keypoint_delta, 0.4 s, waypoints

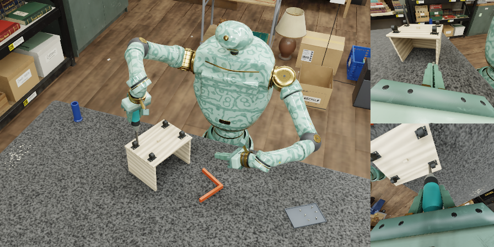R -193 999 1166, -17 97 19, -76 -1 -65, 37. L 162 1166 1112, -81 35 47, 57 25 78, 2. Base. Camera 2087, 1 66 75, 100 -2 0

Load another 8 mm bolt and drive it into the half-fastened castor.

R498505500474501477530501524 L464490522487467498494478502 B500500500
